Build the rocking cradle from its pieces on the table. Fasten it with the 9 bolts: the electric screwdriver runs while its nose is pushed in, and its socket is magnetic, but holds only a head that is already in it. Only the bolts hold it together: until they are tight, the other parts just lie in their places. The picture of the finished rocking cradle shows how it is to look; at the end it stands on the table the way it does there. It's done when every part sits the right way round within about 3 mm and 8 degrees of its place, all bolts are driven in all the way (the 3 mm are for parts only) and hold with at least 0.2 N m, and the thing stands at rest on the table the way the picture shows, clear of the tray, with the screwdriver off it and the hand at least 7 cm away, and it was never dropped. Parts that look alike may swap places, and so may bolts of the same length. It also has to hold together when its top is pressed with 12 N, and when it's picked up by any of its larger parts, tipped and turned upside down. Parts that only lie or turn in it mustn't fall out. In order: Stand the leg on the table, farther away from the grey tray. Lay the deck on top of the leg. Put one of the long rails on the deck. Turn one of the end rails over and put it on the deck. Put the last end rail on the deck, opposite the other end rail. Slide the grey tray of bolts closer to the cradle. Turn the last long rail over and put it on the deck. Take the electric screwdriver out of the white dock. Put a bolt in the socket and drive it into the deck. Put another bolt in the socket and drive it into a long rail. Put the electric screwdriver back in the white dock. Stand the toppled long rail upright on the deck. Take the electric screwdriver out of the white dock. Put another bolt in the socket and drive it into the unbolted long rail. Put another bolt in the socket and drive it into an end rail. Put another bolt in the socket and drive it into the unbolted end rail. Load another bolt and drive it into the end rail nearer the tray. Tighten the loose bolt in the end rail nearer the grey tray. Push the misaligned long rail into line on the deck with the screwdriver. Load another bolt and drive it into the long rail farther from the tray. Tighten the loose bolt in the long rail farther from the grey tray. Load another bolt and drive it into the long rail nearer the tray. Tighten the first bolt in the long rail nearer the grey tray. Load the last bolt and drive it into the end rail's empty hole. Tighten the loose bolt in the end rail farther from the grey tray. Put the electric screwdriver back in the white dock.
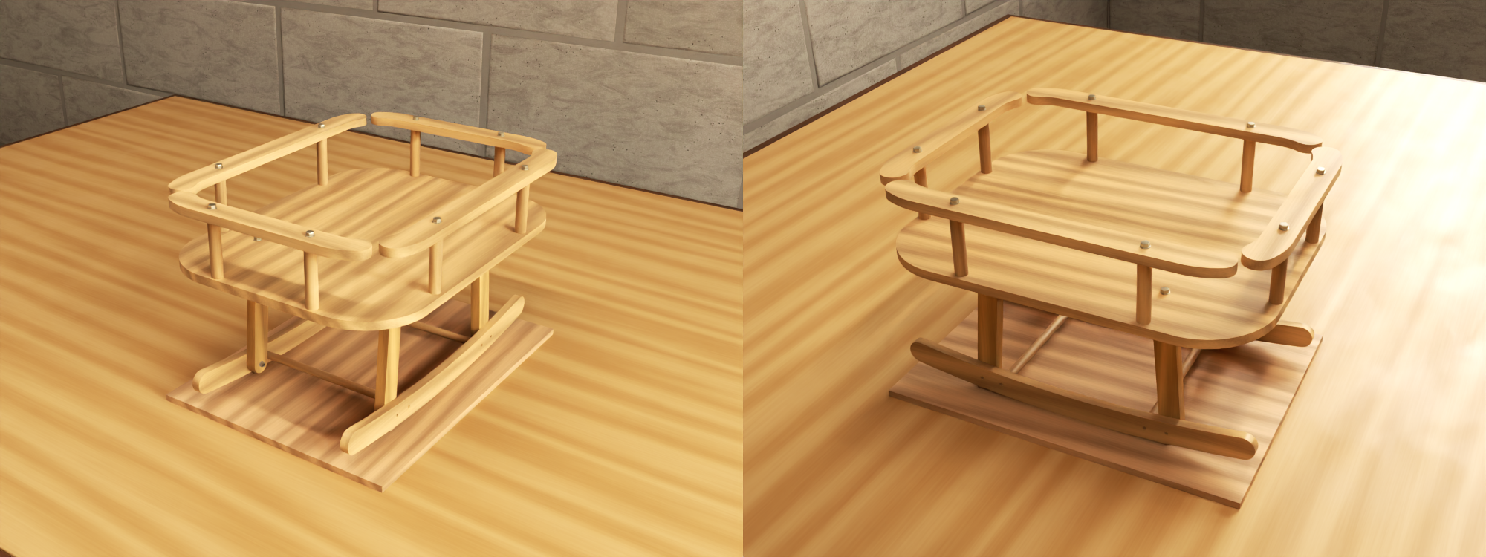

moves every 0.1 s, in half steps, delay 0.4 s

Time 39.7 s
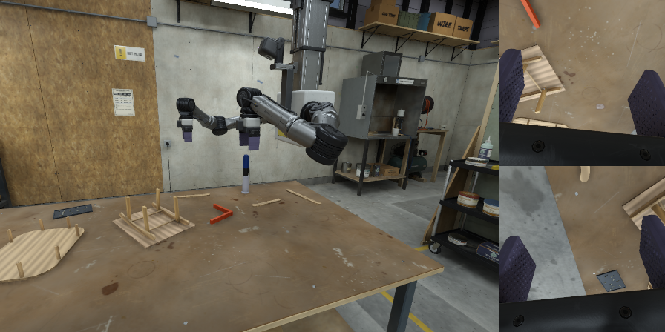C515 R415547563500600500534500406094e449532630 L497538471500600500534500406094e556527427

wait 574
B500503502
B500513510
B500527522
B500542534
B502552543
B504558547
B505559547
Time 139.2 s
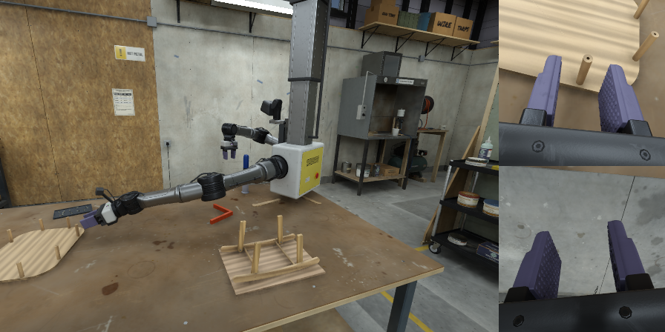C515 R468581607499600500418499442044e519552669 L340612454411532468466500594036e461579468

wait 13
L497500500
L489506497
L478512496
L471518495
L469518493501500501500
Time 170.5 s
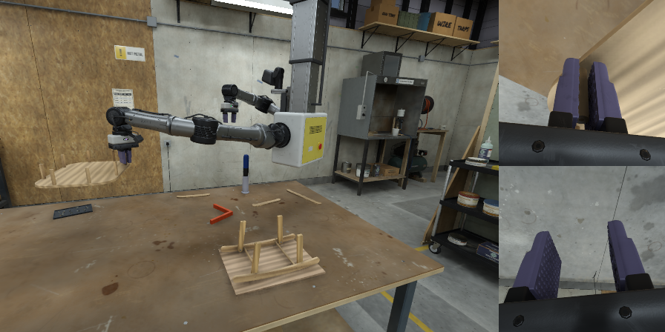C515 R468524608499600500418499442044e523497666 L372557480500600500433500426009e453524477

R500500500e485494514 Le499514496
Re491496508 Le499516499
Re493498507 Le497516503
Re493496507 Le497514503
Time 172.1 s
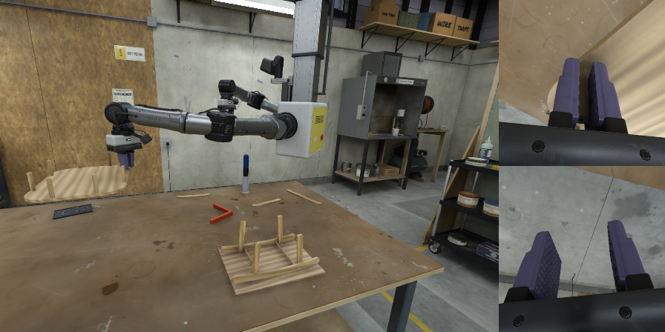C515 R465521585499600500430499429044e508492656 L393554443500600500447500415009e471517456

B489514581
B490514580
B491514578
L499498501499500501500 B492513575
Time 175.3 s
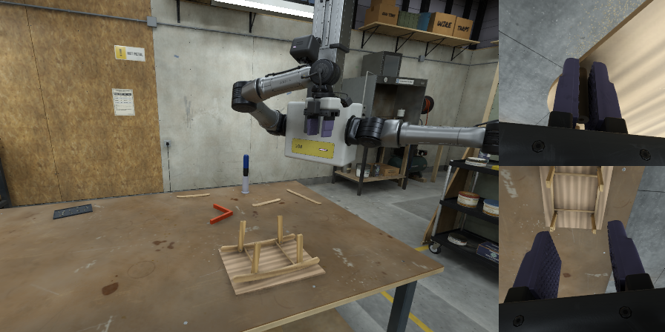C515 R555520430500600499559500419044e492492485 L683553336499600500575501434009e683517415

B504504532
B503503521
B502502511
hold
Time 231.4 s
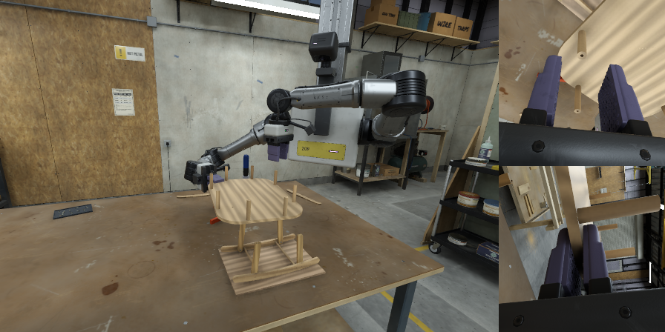C515 R473563436563501422501400500007e450571553 L520541435500600501433501426035e598489411

Re483464499
Re485466498
Re487474498
hold
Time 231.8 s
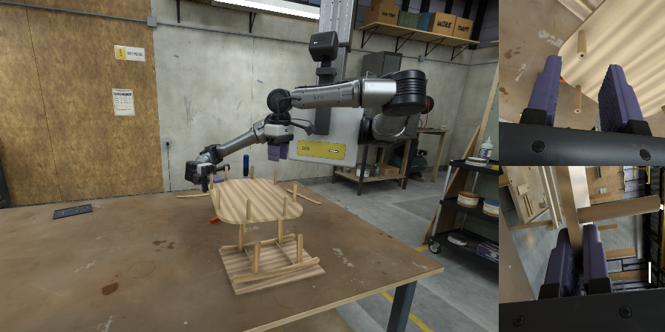C515 R473564436563500422500400500007e447565554 L520541435500600501433501426035e598489411

hold
hold
hold
hold
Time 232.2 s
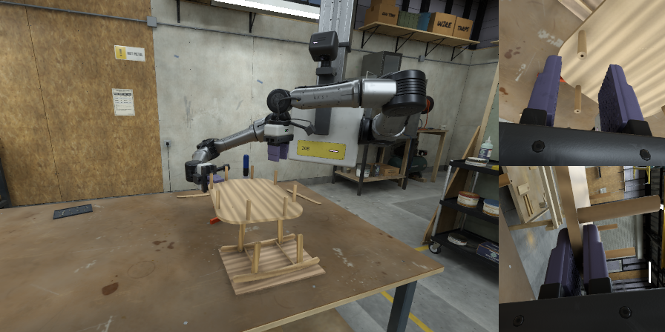C515 R473564436563500422500400500007e443557554 L520541435500600501433501426035e598489411

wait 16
B497497496
B490489484
B479478468
B470468453
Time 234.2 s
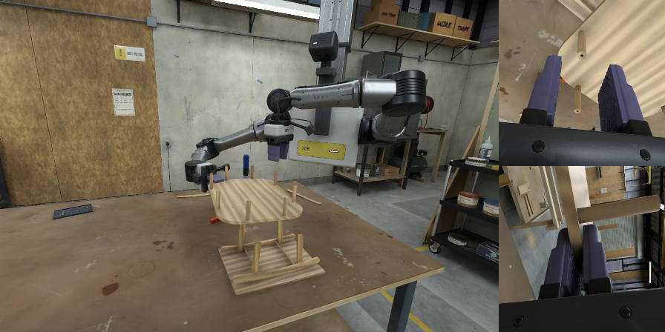C515 R473564437563501422501400500007e443557554 L520541435500600501433501426035e598489411

B465460444
B465456441
B469457444
B476464453
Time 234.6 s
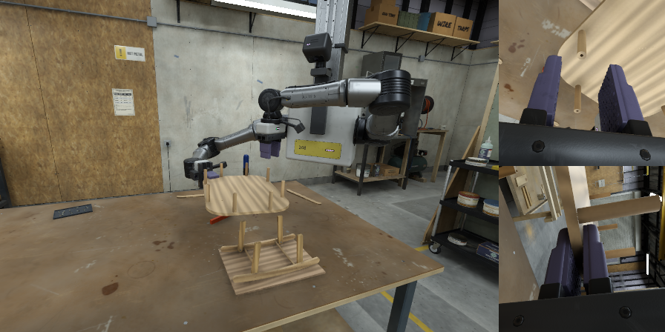C515 R465563451558500418500400500007e443557566 L512541446500600501428501430035e591489416

B484474466
B493487483
hold
hold
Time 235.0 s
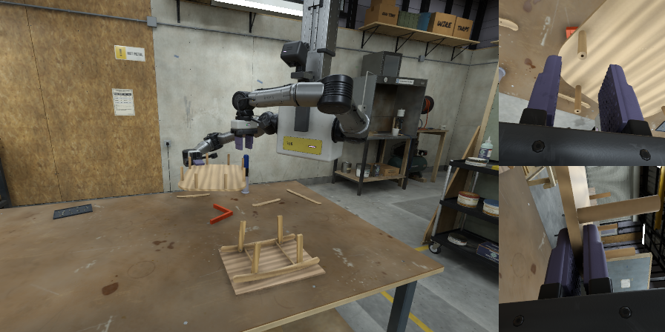C515 R444563496543501410501400499007e443557612 L490541484500600501418501443035e563489439

hold
R500498503499500499500 L498500504500500500500
hold
R497498500
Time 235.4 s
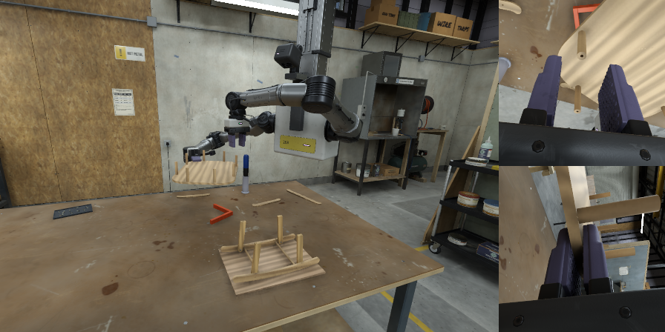C515 R439564508539501408500400499007e444557628 L484541493500600501415501447035e553489448

hold
hold
hold
hold
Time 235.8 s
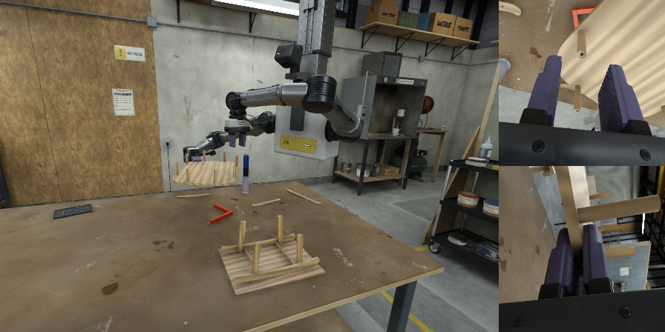C515 R440563507539501408501400499007e444556627 L485541492500600501415501447035e553489448

R500500500500500500500
hold
hold
hold
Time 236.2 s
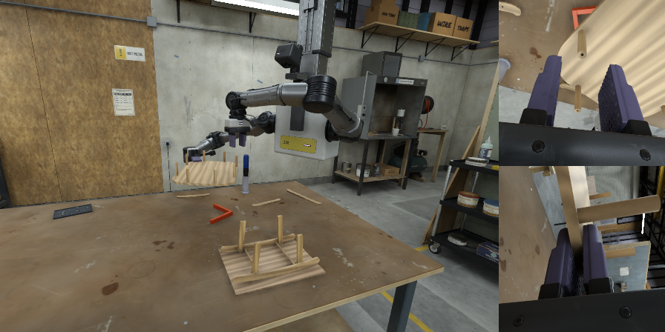C515 R440564507539501408500400499007e444557627 L485541492500600501415501447035e553489448

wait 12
R497488500496502504500
R496476501493506510500e505506506
R491464502491510519500e507506510
R487460504492512527500e507500513
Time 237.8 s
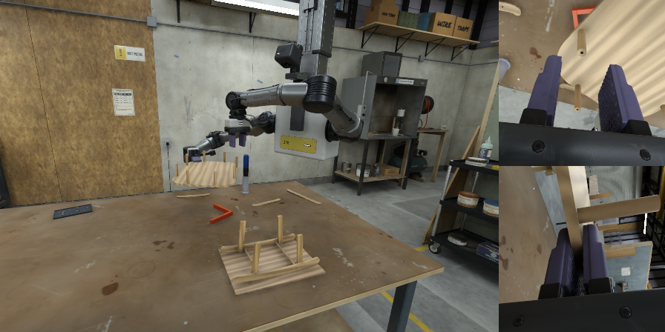C515 R440564507539503408501400497007e443556628 L485541492500600501415501447035e553489448

R483458508493512531500e504492516
R480462510494512532500
R478468512499512531500e496470517
R477470510503510533500
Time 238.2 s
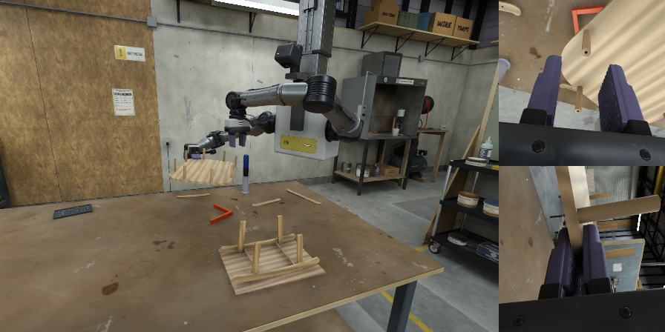C515 R439560507535504406510400499007e444555629 L485541492500600501415501447035e553489448

R477474510506508533500
R475478512509508533500
R475482512510508532500
R475484512513506532500
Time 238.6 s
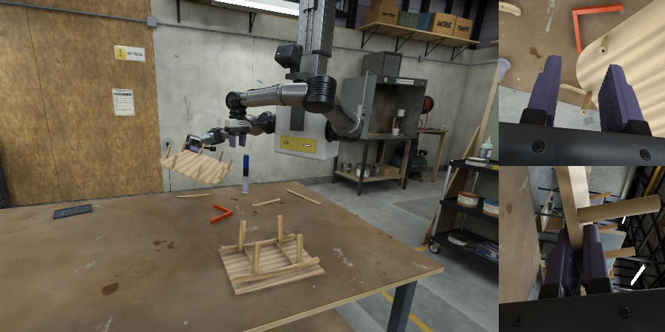C515 R435552510523511403534406498007e443549633 L485541492500600501415501447035e553489448

R474486510516504529500
R474486510516504529500
R473488512517502530500
R474490513519502529500
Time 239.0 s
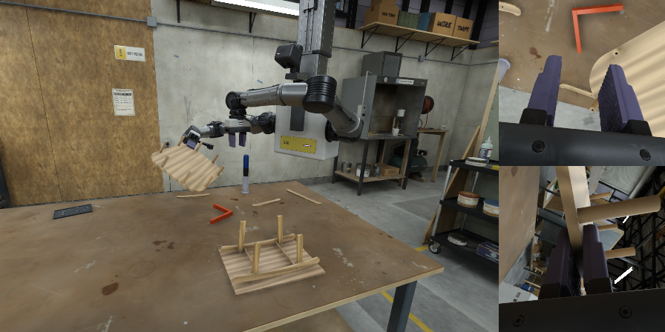C515 R429548513513525404556418487007e442539636 L485541492500600501415501447035e553489448

R473490514519500526500
R473490514522498526500
R471490516522496526500
R469492520520496528500
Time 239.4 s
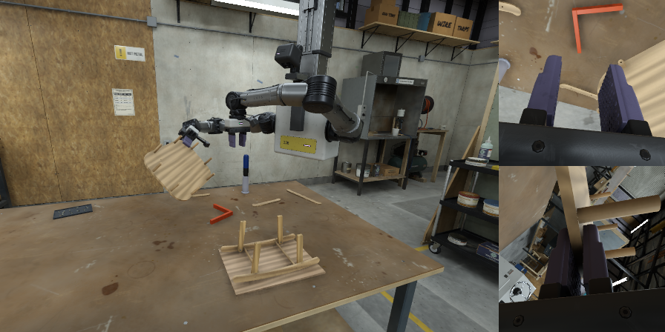C515 R423546515502541409573437473007e441534636 L485541492500600501415501447035e553489448

R467496523520494528500
R465498527522494526500
R462500524520492528500
R459502524519490529500
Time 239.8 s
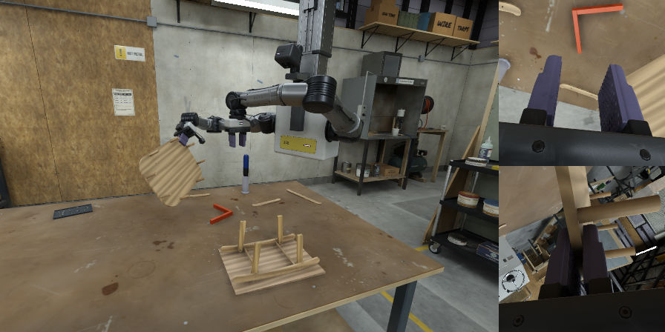C515 R417545519493558419584459464007e440532634 L485541492500600501415501447035e553489448

R457506524514488530500
R451508523510488532500
R451508523507488534500
R452510525503490536500
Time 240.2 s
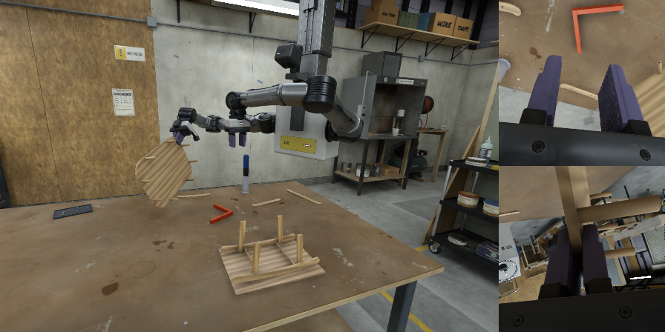C515 R410545524483569430591484463007e439531633 L485541492500600501415501447035e553489448

R457514524498490537500
R461516522497492535500
R464518520497494535500
R465518518496496537500
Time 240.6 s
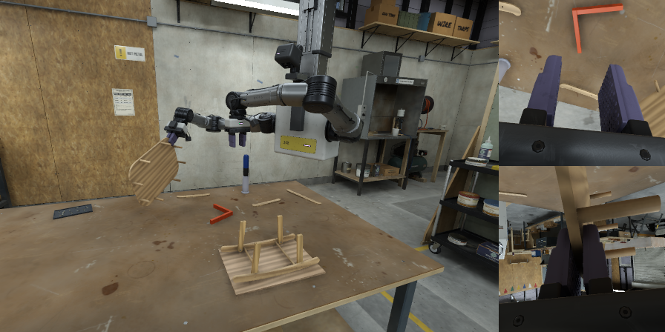C515 R400546529472571435595510471007e440531634 L485541492500600501415501447035e553489448

R468518518496496539500
R468518518497498538500
R468520518498500537500
R470524517498500537500
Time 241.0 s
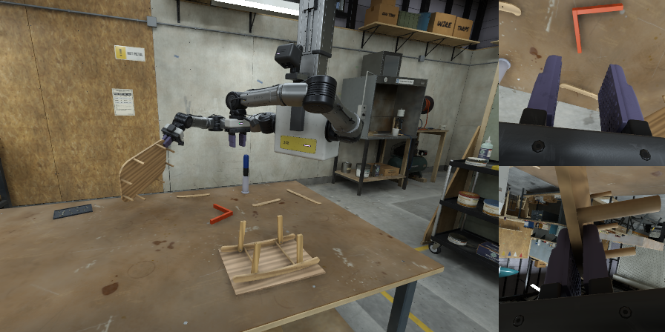C515 R391550534458561433590535476007e443530639 L485541492500600501415501447035e553489448

R471528516500502538500
R473530514501504537500
R474532513503504538500
R475536515505504538500
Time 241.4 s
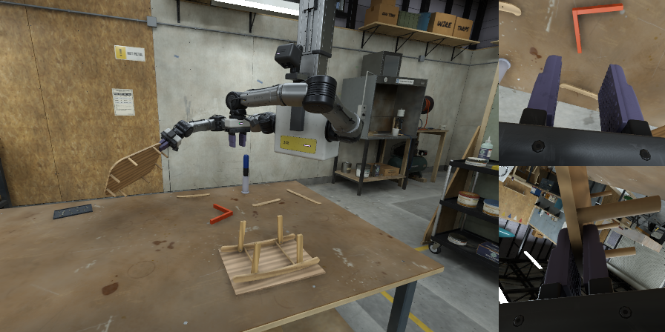C515 R384555538444546431577559477007e445530643 L485541492500600501415501447035e553489448

R475542515507506537500
R475548515510508537500e499536487
R477556513513510534500
R477562513516510535500
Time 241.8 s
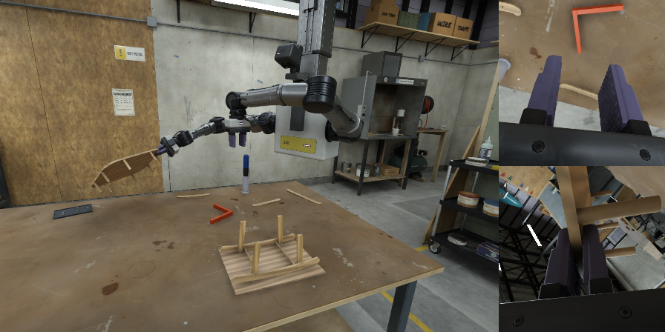C515 R378562541432529433557579477007e446534644 L485541492500600501415501447035e553489448

R480576513518510532500
R487588512519512529500
R490592507520512525500
R491592502520510519500
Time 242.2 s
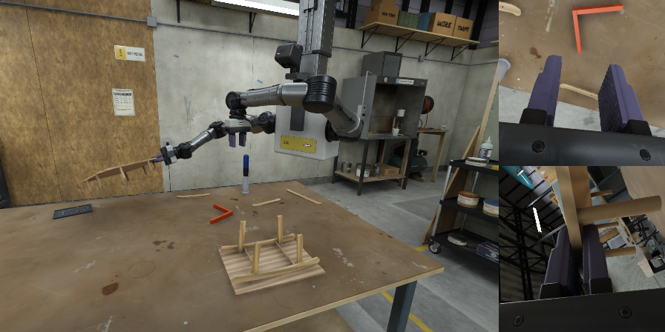C515 R373573544423515438534592481007e446542641 L485541492500600501415501447035e553489448

R491576502516508515500
R494558503509506510500
R497532503505504506500
R499510501
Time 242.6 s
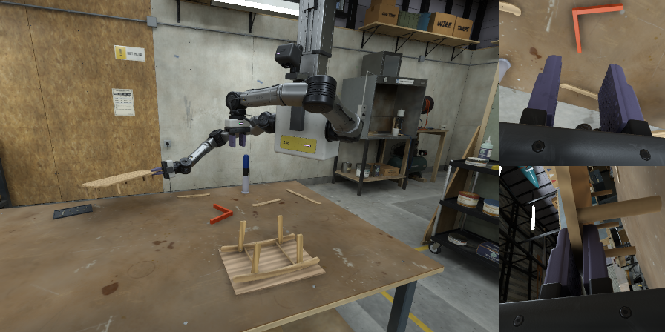C515 R369591547416507447513599493007e447555635 L485541492500600501415501447035e553489448

hold
R497496500500500506500
R499496499498500507500
hold
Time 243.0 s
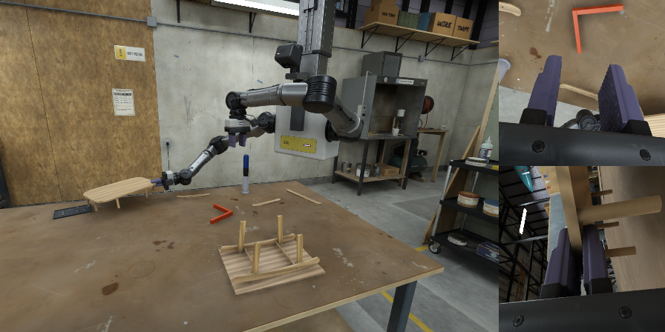C515 R368605547413507451507600502007e448564630 L485541492500600501415501447035e553489448

R500498500498500504500
hold
hold
hold
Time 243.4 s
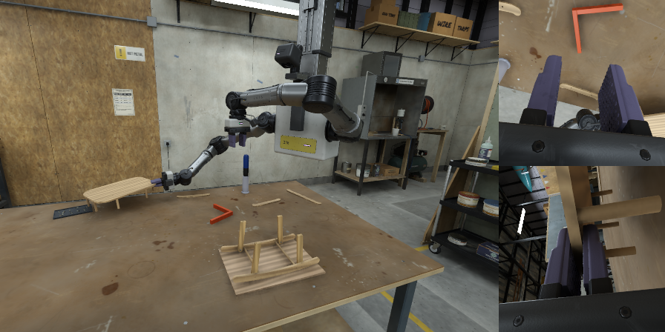C515 R368605548413506451505600503007e448564630 L485541492500600501415501447035e553489448

hold
hold
R499496499500500506500
hold
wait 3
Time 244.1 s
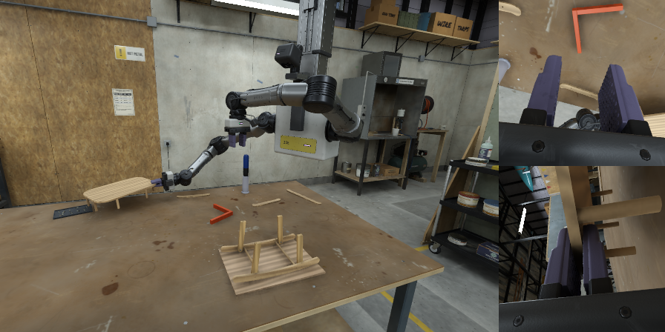C515 R368605548413506451505600503007e448564630 L485541492500600501415501447035e553489448

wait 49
R500498500
R499506499
R497512497497500503500e499504490
R497516494
R497514494497502503500
R500514497
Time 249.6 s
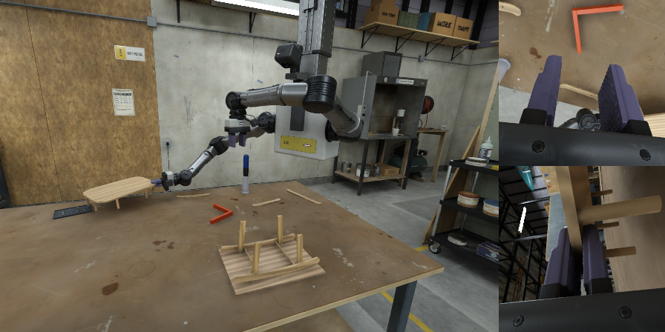C515 R368605547413505451504600503007e449565630 L485541492500600501415501447035e553489448

R500512500
R497510500
R497506500
hold
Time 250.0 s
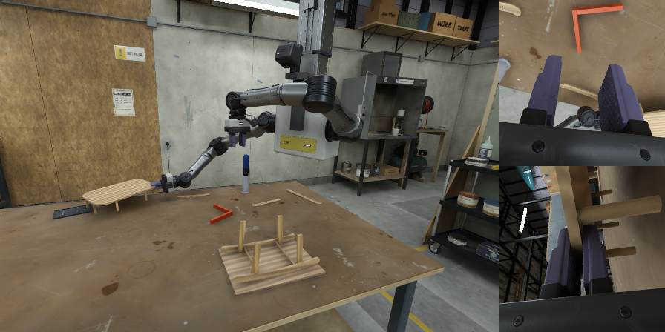C515 R368608547413505451504600503007e448566627 L485541492500600501415501447035e553489448

R500500503
R501500507500498500500
R505500514
R513502520500496500500
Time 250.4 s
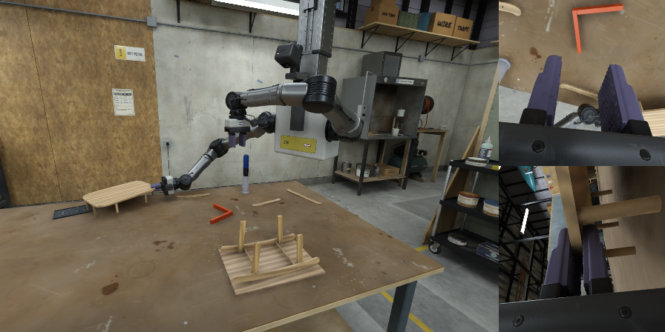C515 R367611546413504452504600502007e449568626 L485541492500600501415501447035e553489448

R520502522
R527500524500496500500
R540500529500496500500
R551502532501494501500
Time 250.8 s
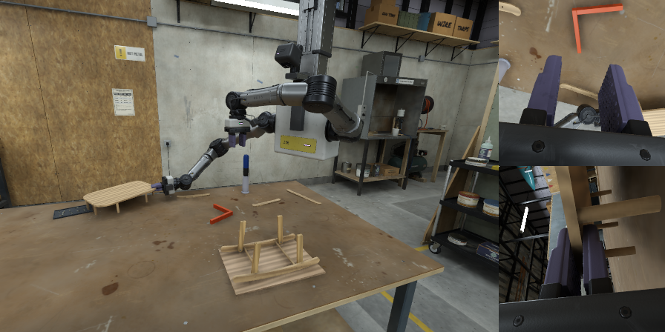C515 R368611548413504451504600502007e449568627 L485541492500600501415501447035e553489448

R557504532
R558502528500498500500
R556500522501498499500
R550498519500496500500
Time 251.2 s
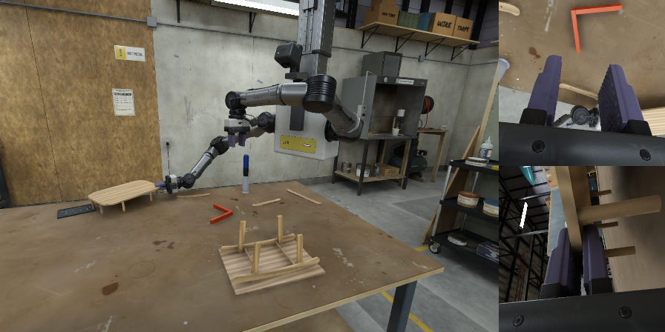C515 R373610552415504448504600502007e450564633 L484541492500600501415500447035e553489448

R547496516
R550496516499496501500
R552496518
R549498518500496503500
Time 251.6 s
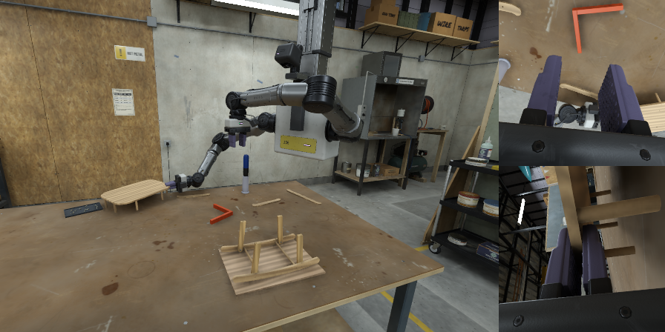C515 R385611558416506447505600503007e452559641 L485541492500600501415501447035e553489448

R549498518
R549498518
R547500519497498503500
R549500518497496503500
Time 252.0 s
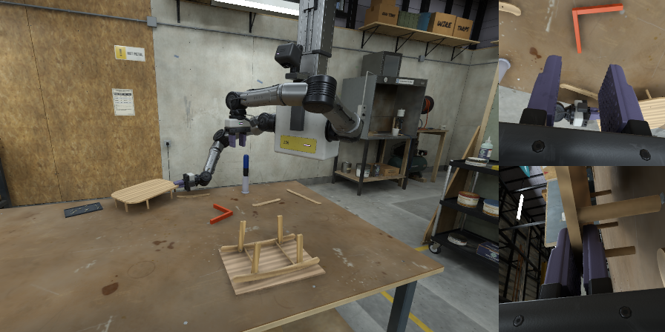C515 R396611562417506445505600503007e453555646 L485541492500600501415501447035e553489448

R550498516
R550500516499498501500
R550502516499498501500
R552500515
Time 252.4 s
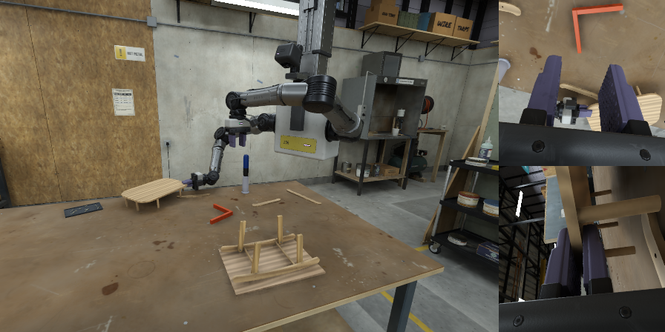C515 R406611566418505444504600503007e454551649 L485541492500600501415501447035e553489448

R553498516500498503500
R552498518500496503500
R549498518
R543498515499498501500
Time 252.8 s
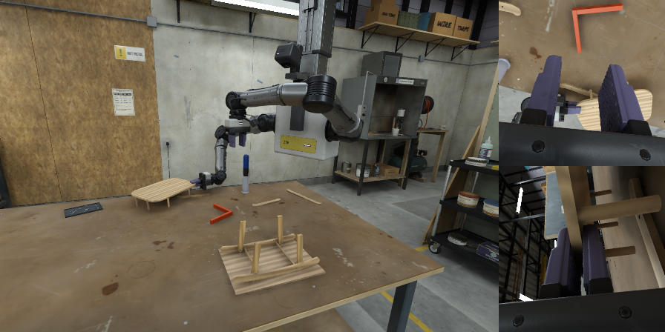C515 R417611570419505442504600502007e456549652 L485541492500600501415501447035e553489448

R538498511
R532498508
R527498505
R520498504
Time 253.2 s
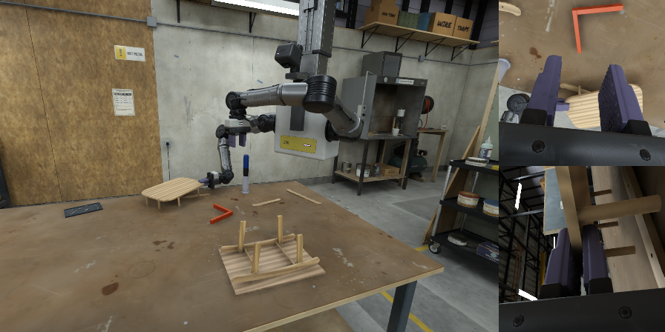C515 R429611574419505441504600503007e457547654 L485541492500600501415501447035e553489448

R513498502
R507498502499498501500
hold
hold
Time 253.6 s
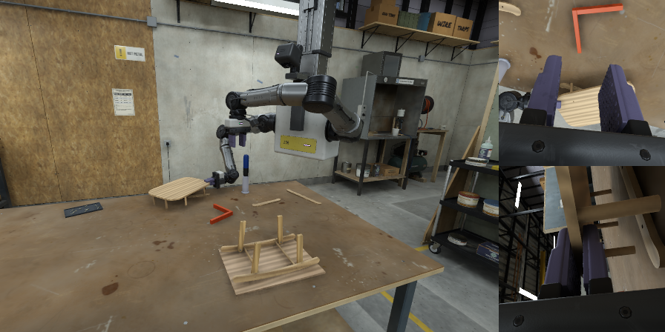C515 R435611576420505441504600503007e457547655 L485541492500600501415501447035e553489448

hold
hold
hold
hold
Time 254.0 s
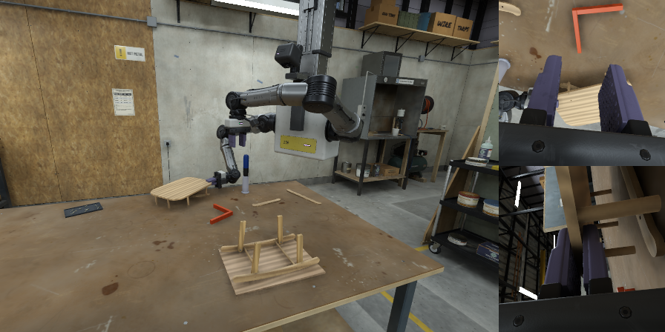C515 R438611576420505440504600503007e458547655 L485541492500600501415501447035e553489448

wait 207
R499486499
R497470500
R485458498498500504500
R468456492497504506500
R443468482497506506500
R425486474497508506500
R412492472498510504500
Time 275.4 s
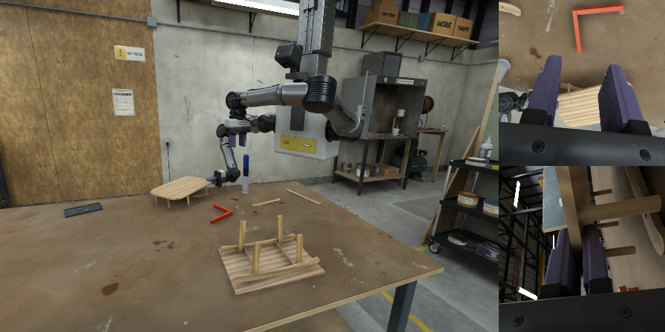C515 R438608576420506440505600503007e457544655 L485541492500600501415501447035e553489448

R411494471498512504500
R409494472498512504500
R409496475498512504500e490524480
R405496473498512504500
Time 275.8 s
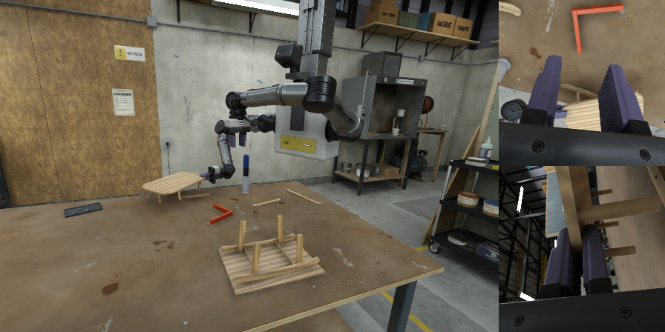C515 R427602573418505443504600503007e455541654 L485541492500600501415501447035e553489448

R404496469498512504500
R407498466498510504500
R409498469498510504500
R412498472498510504500
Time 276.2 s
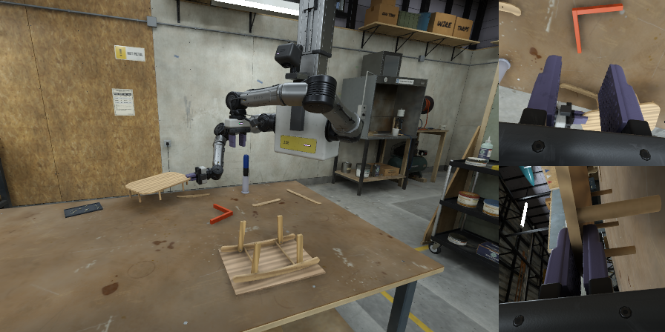C515 R408602567413505451505600503007e453545651 L485541492500600501415501447035e553489448

R415500472498510504500
R430506474
R454512480
R478512491500502503500
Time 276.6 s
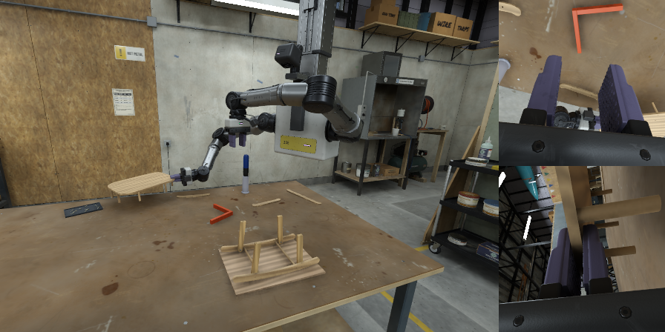C515 R387601560410505458505600502007e451554644 L485541492500600500415501447035e553489448

hold
hold
R497496500500500506500
hold
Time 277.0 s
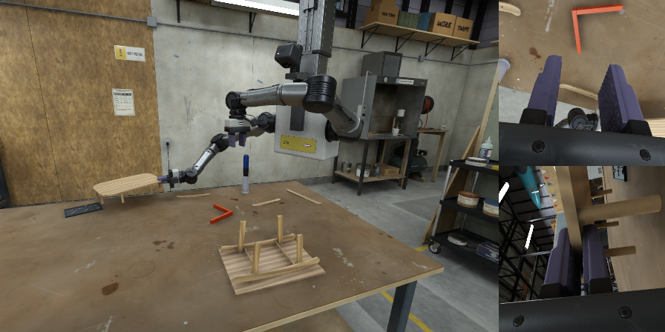C515 R372603555408505461504600502007e450562635 L485541492500600500415500447035e553489448

R499498499
hold
R500498500
hold
